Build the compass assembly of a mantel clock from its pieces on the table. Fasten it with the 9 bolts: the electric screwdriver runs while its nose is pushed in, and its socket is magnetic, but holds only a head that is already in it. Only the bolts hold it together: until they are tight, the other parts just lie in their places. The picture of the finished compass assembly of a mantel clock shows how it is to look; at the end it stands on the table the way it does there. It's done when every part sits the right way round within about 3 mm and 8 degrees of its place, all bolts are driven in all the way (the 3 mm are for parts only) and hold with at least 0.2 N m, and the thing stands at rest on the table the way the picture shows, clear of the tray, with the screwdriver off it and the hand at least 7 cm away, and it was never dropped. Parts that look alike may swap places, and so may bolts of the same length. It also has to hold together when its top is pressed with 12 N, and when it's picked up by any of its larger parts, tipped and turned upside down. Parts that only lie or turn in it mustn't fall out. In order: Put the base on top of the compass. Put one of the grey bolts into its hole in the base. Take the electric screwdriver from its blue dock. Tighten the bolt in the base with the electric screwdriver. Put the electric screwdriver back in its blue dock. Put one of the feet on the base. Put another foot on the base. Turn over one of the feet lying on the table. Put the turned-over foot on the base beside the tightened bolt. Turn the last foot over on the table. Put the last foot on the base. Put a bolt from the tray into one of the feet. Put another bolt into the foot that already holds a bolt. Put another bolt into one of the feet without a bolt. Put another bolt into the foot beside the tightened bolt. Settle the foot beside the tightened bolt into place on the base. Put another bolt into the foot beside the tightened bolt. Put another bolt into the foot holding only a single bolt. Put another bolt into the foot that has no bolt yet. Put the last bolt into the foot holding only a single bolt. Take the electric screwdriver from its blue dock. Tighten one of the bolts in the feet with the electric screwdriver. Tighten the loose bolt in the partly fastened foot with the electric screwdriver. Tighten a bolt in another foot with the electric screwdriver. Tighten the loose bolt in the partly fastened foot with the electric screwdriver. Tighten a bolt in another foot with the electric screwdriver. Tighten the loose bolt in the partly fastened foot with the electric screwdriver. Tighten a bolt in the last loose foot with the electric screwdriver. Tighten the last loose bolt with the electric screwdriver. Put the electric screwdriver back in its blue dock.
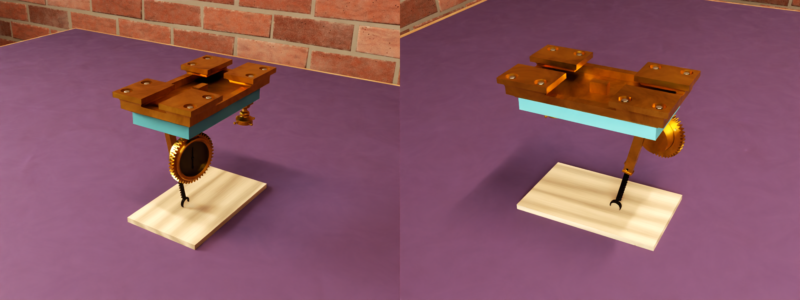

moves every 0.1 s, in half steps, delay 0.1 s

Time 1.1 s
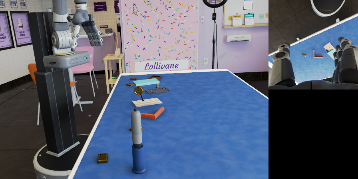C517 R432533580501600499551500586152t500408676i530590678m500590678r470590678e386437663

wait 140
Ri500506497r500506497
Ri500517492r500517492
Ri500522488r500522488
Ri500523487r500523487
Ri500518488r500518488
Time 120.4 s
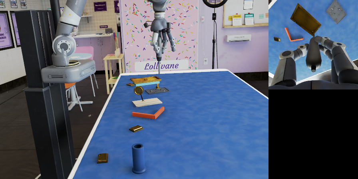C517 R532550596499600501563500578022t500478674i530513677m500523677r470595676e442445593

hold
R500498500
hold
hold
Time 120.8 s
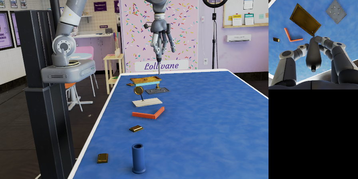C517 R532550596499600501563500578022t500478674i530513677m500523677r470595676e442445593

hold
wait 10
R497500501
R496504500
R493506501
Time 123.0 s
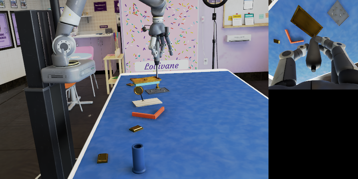C517 R530555597497600500563501578022t500478674i530513677m500523677r470595676e442445593

R498506499
R498506499
R497506501
R497504501
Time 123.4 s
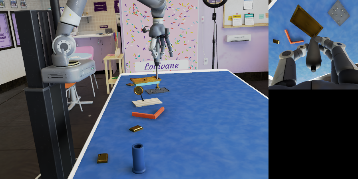C517 R529556597497600500563501578022t500478674i530512677m500523677r470595676e442445593

hold
R500506500
hold
hold
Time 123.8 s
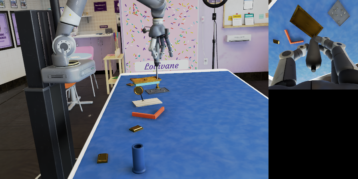C517 R529557597497600501563501578022t500478674i530512677m500523677r470595676e442445593

hold
R500506500
hold
hold
hold
R500506500
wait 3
R498506499
R499508497
hold
hold
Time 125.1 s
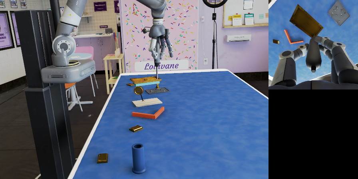C517 R530557596497600501563501578022t500478674i530512677m500523677r470595676e443446593

hold
hold
R498508499
hold
R500508500
Ri500486494
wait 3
R500508500
R500510500
hold
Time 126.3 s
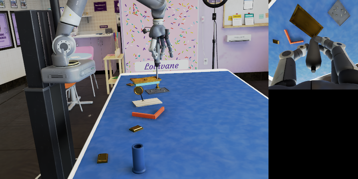C517 R530557596497600501563501578022t500478674i530512677m500523676r470595676e443446593

hold
R500510500
hold
hold
R500510500
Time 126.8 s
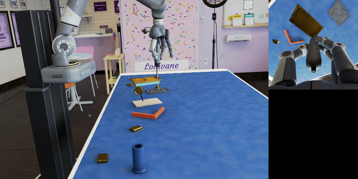C517 R530558596497600501563501578022t500478674i530512677m500523676r470595676e443446593

R500510500
hold
hold
R498510499
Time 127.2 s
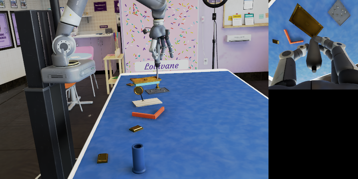C517 R530558596497600501563501578022t500478674i530512677m500523676r470595676e443446593

hold
R500510500
R499512502
hold
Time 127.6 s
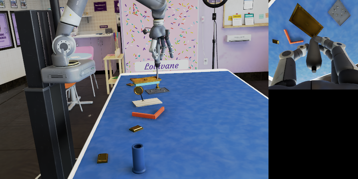C517 R530558596497600501563501578022t500478674i530512677m500523676r470595676e444446593

hold
hold
hold
R499512502
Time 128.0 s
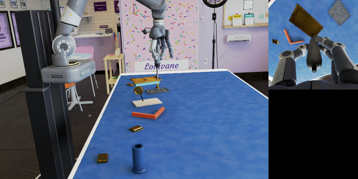C517 R530558596497600501563501578022t500478674i530512677m500523676r470595676e444446593

hold
R500512500m500483494
R500512500
hold
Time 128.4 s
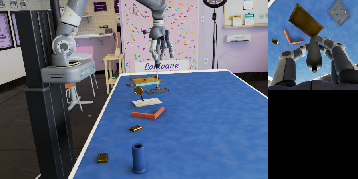C517 R530558596497600501563501578022t500478674i530512677m500523676r470595676e444446593

hold
R500512500
hold
hold
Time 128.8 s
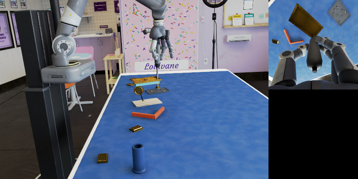C517 R530558596497600501563501578022t500478674i530512677m500523676r470595676e444446593

R498510499
hold
hold
hold
